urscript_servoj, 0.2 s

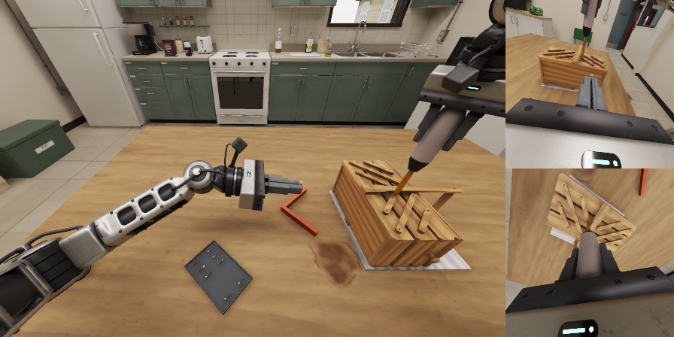R joints 125 60 -106 95 -79 101 -102, 449 -347 308, 9 -9 -99, 71 71 0, 36. L joints 44 28 -55 102 -68 39 -58, 417 -87 203, 0 -99 -12, -100 0 0, 2. Torso joints 362. Base. Camera 126 2 487, 78 2 -62, 2 -100 0
servoj([2.1810, 1.0499, -1.8565, 1.6589, -1.3818, 1.7653, -1.7821]) # right
rq_move(173) # right
servoj([0.7720, 0.4835, -0.9666, 1.7723, -1.1890, 0.6883, -1.0083]) # left
rq_move(251) # left
set_torso([0.362])
set_base([0.000, 0.000, 0.0000])

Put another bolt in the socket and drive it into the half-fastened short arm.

servoj([2.1776, 1.0527, -1.8581, 1.6575, -1.3802, 1.7622, -1.7823]) # right
rq_move(195) # right
servoj([0.7726, 0.4828, -0.9668, 1.7710, -1.1888, 0.6888, -1.0082]) # left
rq_move(255) # left
set_base([0.000, 0.000, 0.0001])
